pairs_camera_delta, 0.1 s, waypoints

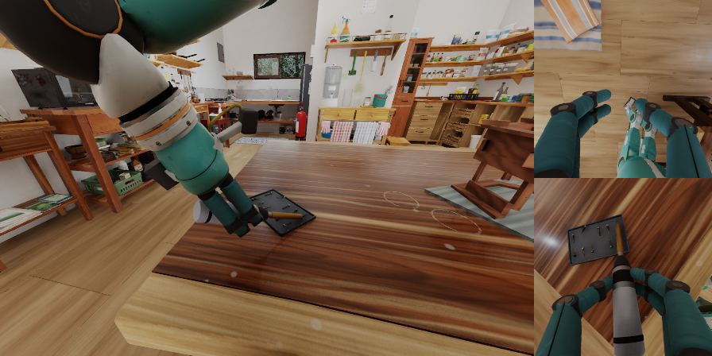R -37 50 272, 37 65 66, 46 50 -74, 21, tips 0 -20 145, 12 18 146, -12 18 146. L -597 47 -231, 0 91 42, 21 -41 89, 33, tips 0 26 146, 12 -24 147, -12 -24 146. Base. Head -44 25. Camera 237, 0 -91 -42

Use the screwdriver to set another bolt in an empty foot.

R: position x=+2 y=+1 z=+3 grip=-14 thumb thumb_x=+0 thumb_y=+25 thumb_z=-12 index index_x=+0 index_y=-20 index_z=-8 middle middle_x=+0 middle_y=-22 middle_z=-9 | L: position x=+0 y=+0 z=+0 rotation rx=+0.1 ry=+0.0 rz=+0.0 grip=-1 thumb thumb_x=+0 thumb_y=+0 thumb_z=+0 index index_x=+0 index_y=+0 index_z=+0 middle middle_x=+0 middle_y=+0 middle_z=+0 | base forward=+0 left=+0 turn_left=+0.0 | head pan=+0.4 tilt=+0.0
